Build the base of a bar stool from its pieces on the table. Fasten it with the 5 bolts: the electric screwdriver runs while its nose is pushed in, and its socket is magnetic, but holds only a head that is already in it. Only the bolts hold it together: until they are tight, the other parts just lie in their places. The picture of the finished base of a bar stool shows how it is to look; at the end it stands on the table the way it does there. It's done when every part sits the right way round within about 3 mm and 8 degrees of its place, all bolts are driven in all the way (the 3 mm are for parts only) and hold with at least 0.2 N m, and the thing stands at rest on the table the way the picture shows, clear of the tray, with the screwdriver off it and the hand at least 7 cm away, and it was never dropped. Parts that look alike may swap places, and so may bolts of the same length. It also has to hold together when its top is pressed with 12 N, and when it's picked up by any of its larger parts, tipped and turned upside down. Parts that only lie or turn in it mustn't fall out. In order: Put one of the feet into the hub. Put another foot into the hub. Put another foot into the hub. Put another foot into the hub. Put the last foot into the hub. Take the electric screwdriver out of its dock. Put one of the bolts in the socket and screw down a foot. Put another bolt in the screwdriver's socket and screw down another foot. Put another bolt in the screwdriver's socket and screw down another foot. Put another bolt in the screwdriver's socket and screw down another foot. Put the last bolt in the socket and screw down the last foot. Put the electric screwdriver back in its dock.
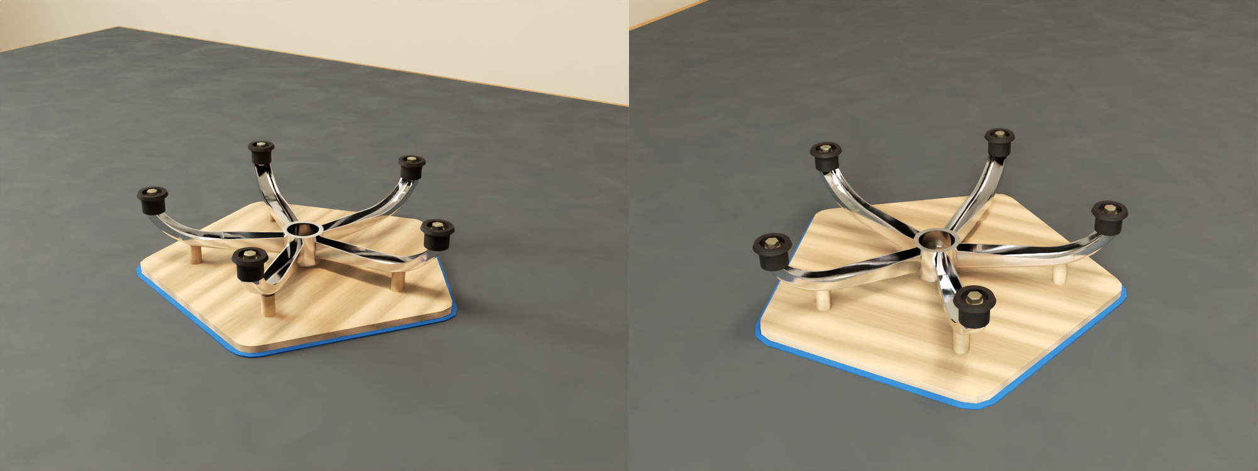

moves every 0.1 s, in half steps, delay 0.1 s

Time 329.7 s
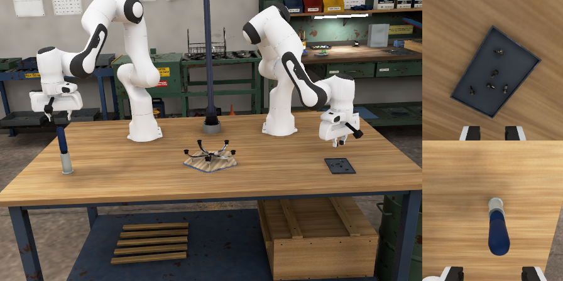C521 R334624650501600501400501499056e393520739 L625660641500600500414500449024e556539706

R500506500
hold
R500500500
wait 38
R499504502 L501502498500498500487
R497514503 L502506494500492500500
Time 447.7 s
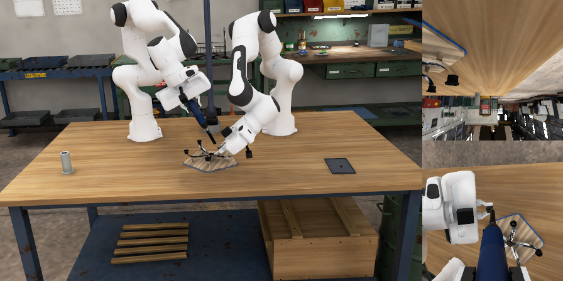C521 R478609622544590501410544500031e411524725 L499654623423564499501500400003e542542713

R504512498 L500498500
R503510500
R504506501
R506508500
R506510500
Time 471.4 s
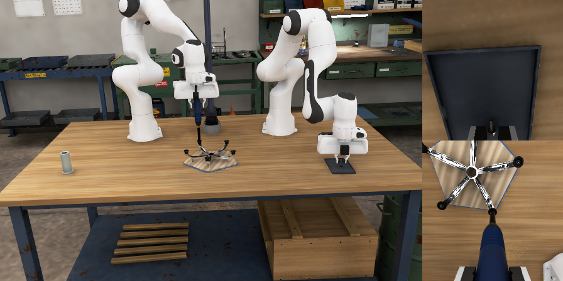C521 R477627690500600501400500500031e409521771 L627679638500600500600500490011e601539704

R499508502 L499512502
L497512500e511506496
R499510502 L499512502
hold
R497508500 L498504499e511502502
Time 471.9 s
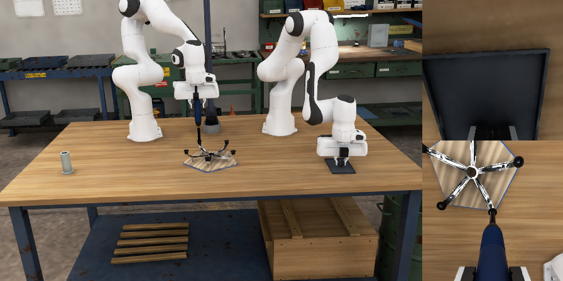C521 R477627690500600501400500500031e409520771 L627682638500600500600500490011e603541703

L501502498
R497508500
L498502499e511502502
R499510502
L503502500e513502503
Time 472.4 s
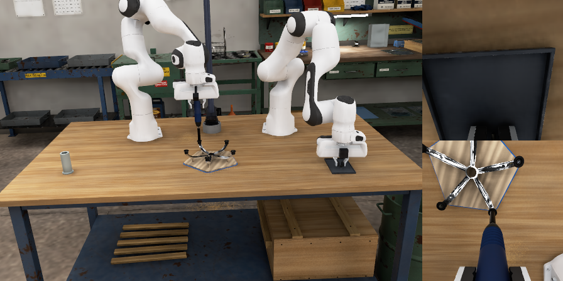C521 R477628690500600501400500500031e409520771 L627683638500600500600500490011e605541703

hold
L502504501e513502503
L500504500
L500500500
R497510500
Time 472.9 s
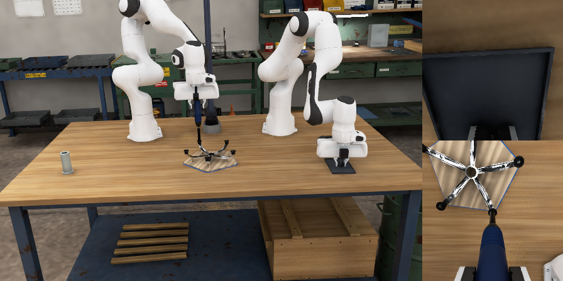C521 R477628690500600501400500500031e409520771 L627683638500600500600500490010e608541704

hold
hold
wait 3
L500500500500500500489
hold
R497508500 L500502500
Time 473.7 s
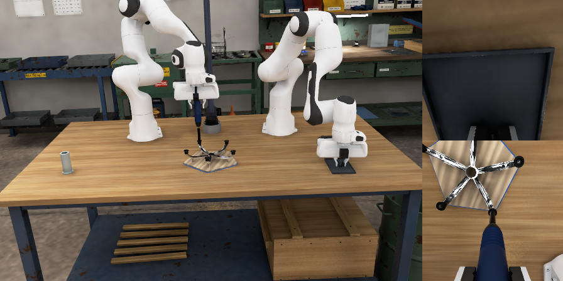C521 R477628690500600501400500500031e409520771 L627683638500600500600500490007e608541704

hold
hold
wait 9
R499500502 L500494500
R499486502 L499482502e508488518
R500466497 L494464500500496500500
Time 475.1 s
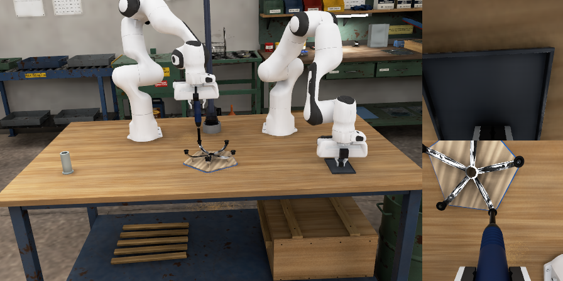C521 R477627690500600501400500500031e409520771 L627682638500600500600500490003e608541704

R499444492500500500500 L486452498500488503500
R499428470500500494500 L471450493500476506500
R496430444501500487500 L458458493502464507500
R495444418502500483500 L448468492503456508500
R495462403502500480500 L444476494503452508500
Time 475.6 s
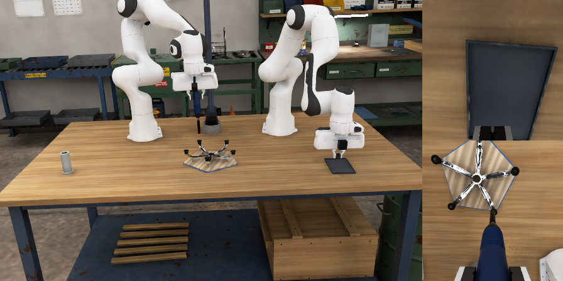C521 R476614685504600500400504499031e407521774 L622672637497600500600503507003e605535711

R493476396500500479500 L446484495503450508500
R492482394499502477500 L443490495505450510500
R494484394499502477500 L444492494505450510500
R496486395499502477500 L446492492505450510500
R496488395499500477500 L448494492506448511500
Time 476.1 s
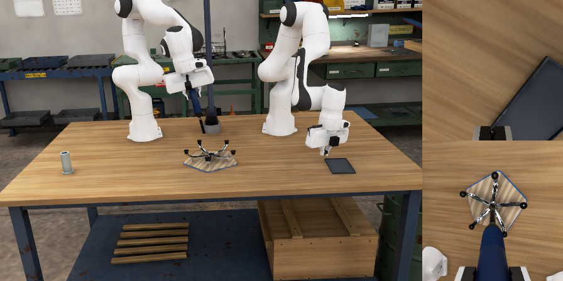C521 R475608658523597501403523499031e409519757 L607668636489599500585510551003e599532712

R496486395499500477500 L451494495509448511500
R496488398499502480500 L453494496509448511500
R499488406499502483500 L450492496511450509500
R503496423499500486500 L451494495512450511500
R506506439498500490500 L453492493512448511500
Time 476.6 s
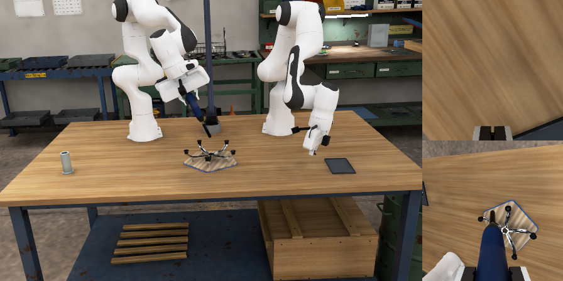C521 R475605632540592501408540500031e410521736 L594666634480598500550510586003e594531712

R512516460 L456494493512448511500
R511518481500500497500 L456492493513450509500
R510512495 L458494493515450510500
L460492494515448510500
R502500501 L459494498518448510500
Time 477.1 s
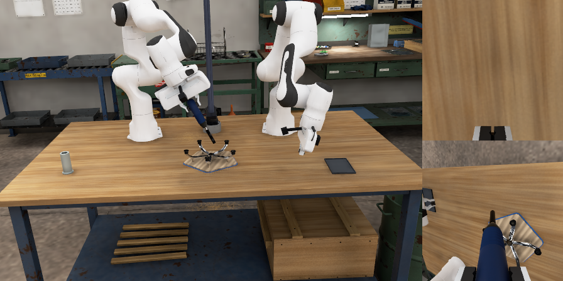C521 R477608622544590501410544499031e412524726 L582664632471596500504501600003e591531712

L457494497518450510500
L457494497518452510500
L459496496521450510500
L457496494521450510500
L457496494521452510500
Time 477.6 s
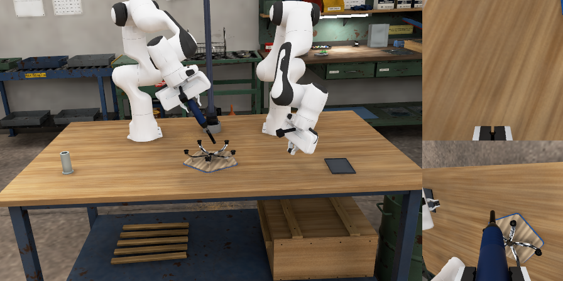C521 R477608622544590501410544499031e412524726 L571663631462593500458483589003e588531711

L458494493522452511500
L458494493523452510500
L460496494523452510500
L457496494525452511500
L459496496526452510500
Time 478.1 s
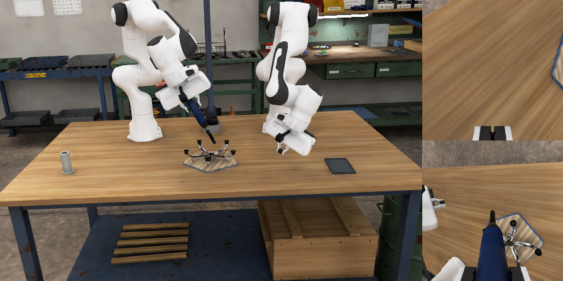C521 R477608622544590501410544499031e412524726 L560661629454589500427462556003e585532710

L459494496526454510500
L459492496528454511500
L459492496528454511500
L457490494529456509500
L456490496530456511500
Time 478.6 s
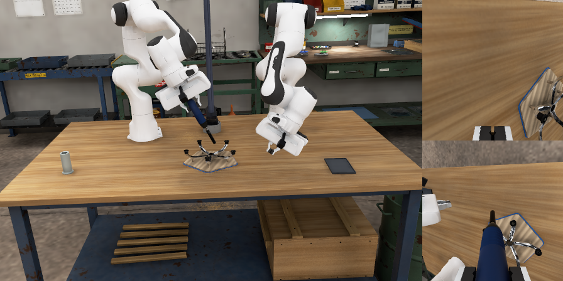C521 R477608622544590501410544499031e412524726 L549660628446584500416446509003e583532708

L459492496530456511500
L457492494532458509500
L455494490532458509500
L455496490533458511500
L453498493533460511500
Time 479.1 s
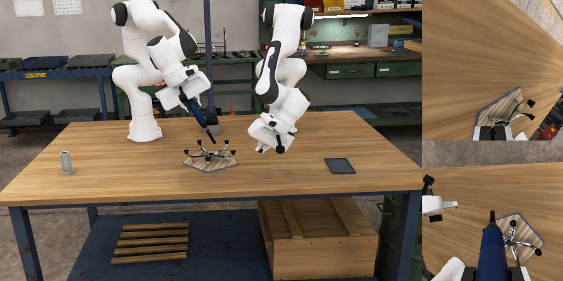C521 R477608622544590501410544499031e412524726 L538658626439579500428444460003e580534707

L451496495533460511500
L450496496535460509500
L451494495535462509500
L453490493535462509500
L449490495535464509500
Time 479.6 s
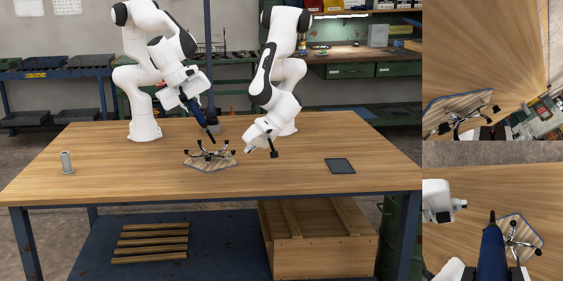C521 R477608622544590501410544499031e412524726 L525657625432573500455458421003e577536704

L446490495535464509500
L443492495535466509500
L446492495532470509500
L449492495530474508500
L452496498526478507500
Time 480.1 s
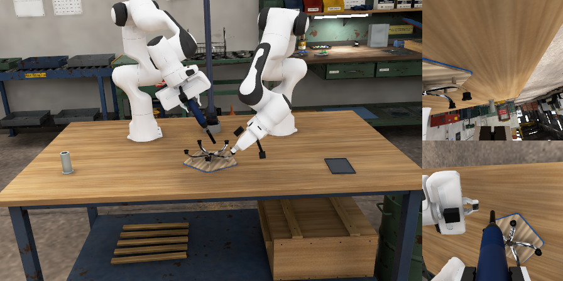C521 R477608622544590501410544499031e412524726 L511654623426567500486485402003e574538702

L457496500519484506500
L466498502510490504500
L473498500
L480500501
L492500501500498500500
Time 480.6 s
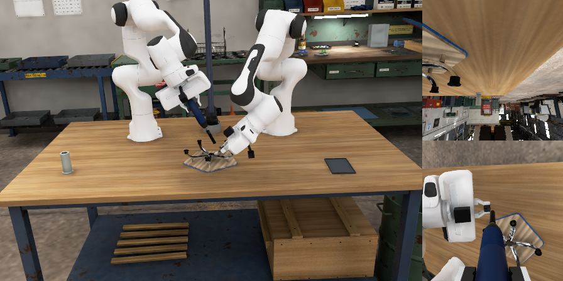C521 R477608622544590501410544499031e412524726 L501653623423564500500500400003e571540700

L499500502
hold
hold
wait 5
R503502500
R508510499
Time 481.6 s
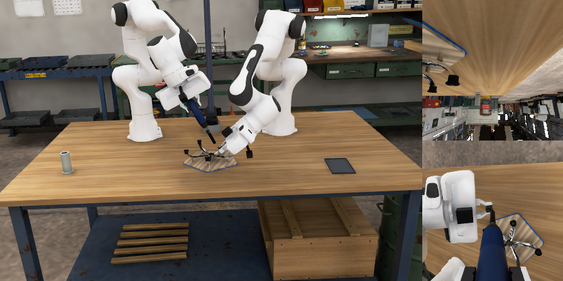C521 R477608622544590501410544499031e412524726 L500653623423564499500500400003e570540700

R516518500
R513518501
R508514499 L500498500
R504512498
R504512501
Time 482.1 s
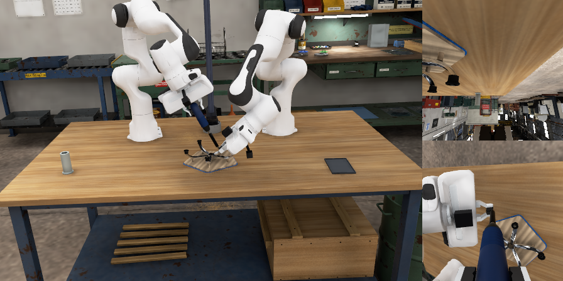C521 R479612622544590501410544499031e413525724 L500653623423564499500500400003e570540700

R504510501
R507512501
R509512502
R507512504
R506510502
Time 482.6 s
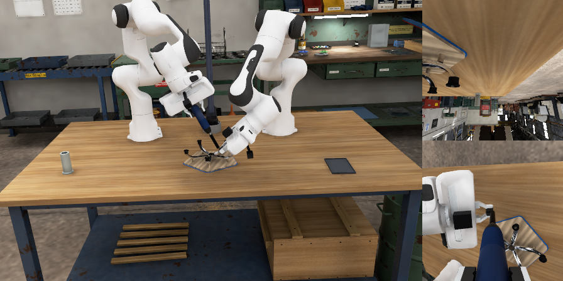C521 R480614622544590501410544499031e413525723 L500654623424564499501500400002e570540700

R503506503
R499498502
R497494500
R497496500
hold
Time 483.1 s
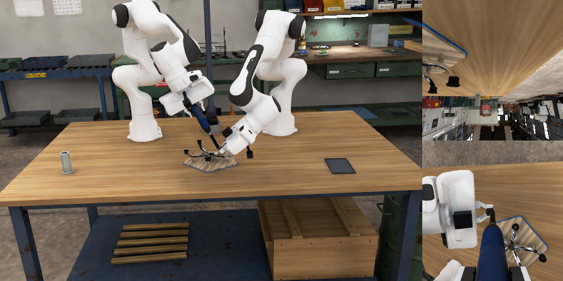C521 R480613622544590501410544499031e413525723 L500654623423564499501500400002e570540700

hold
hold
hold
hold
hold
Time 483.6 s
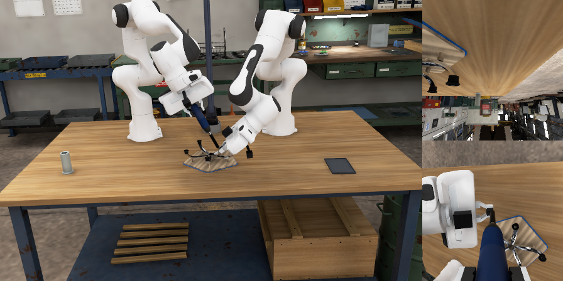C521 R480613622544590501410544499031e413525724 L500654623423564499500500400002e570540700

hold
R503504500
R504508501
R504512501
R506512502
R506512502
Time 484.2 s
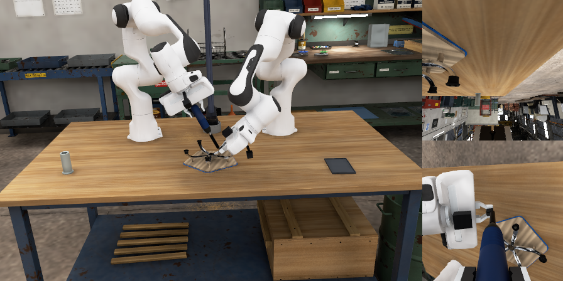C521 R480614622545590501410545499031e413525723 L500654623423564499501500400002e570540700

R506510502
R506510502
hold
R502502501
R496494502
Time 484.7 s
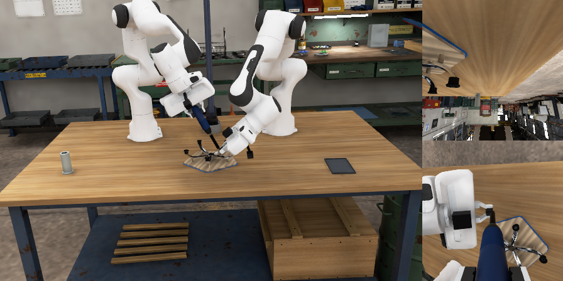C521 R481615622544590501410544499031e413525723 L500654623423564500501500400003e570540700

R496492502500502500500
hold
R502500501
hold
hold
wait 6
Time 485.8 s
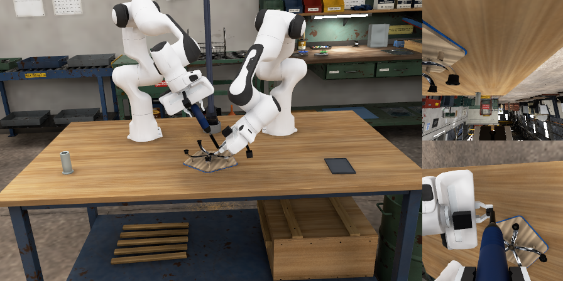C521 R480614623544590500410544500031e413525724 L500653623423564500500500400003e570540700

L501500498500500500523
L500502500
L500502500
hold
hold
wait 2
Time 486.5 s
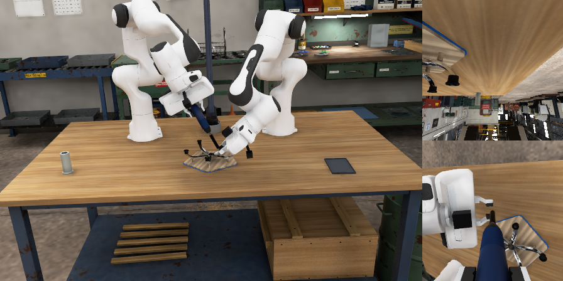C521 R480614623544590501410544500031e413525724 L500654623423564500500500400026e570540700

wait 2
L507494501
L518486500500500500540
L537478503500500497540
L552474511498500496540
R496498507 L568470517495504490540
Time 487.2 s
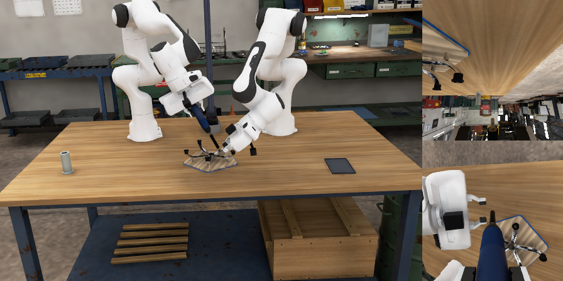C521 R480614623544590501410544500031e413525724 L505650624424565499501500400047e572538703

R493498517499500504500 L584476523493508483500
R488498535499500510500 L593480531491510476500
R485498551500500516500 L593482539491512474500
R476498564500500524500 L592482541490514472500
R468500573502500531500 L593486536489514470500
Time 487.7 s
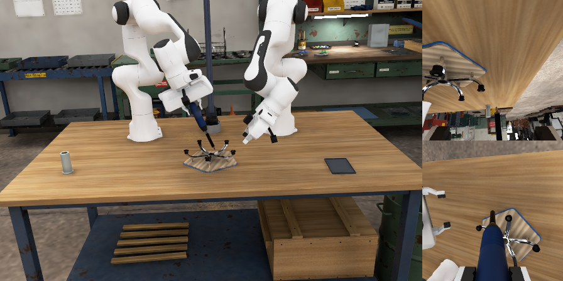C521 R477614631537593500407537500031e412522730 L527644632436577499492493401080e575528716

R466500579501498535500 L593490534491516468500
R467498580501498535500 L592492535492518467500
R471500578501500533500 L590492534492518467500
R471506573500500527500 L586490533492518467500
R476516558501500520500 L587490534492518467500
